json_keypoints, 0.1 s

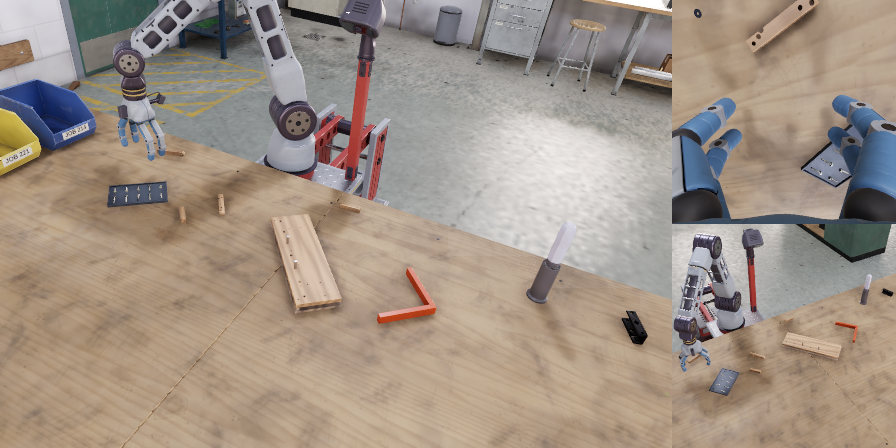R 635 -312 62, 1 0 -100, 18 98 1, 96, tips 18 -56 147, 18 56 147, -18 57 147, -18 -56 147. Base. Camera 1561 660 764, -75 -29 -59, -42 90 9
{"arm": {"points": [633.7, -312.4, 181.7, 624.2, -369.2, 61.4, 645.0, -254.7, 62.0], "thumb": [18.4, -56.0, 147.1], "index": [18.4, 56.4, 146.8], "middle": [-18.4, 56.6, 146.9], "ring": [-18.4, -56.2, 146.7]}, "base": [0.0, 0.0, 0.000]}

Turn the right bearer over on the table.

{"arm": {"points": [589.6, -312.6, 176.7, 591.1, -370.3, 56.3, 587.6, -253.4, 57.1], "thumb": [18.4, -56.2, 147.0], "index": [18.4, 56.9, 146.7], "middle": [-18.4, 57.0, 146.9], "ring": [-18.4, -56.9, 146.6]}}
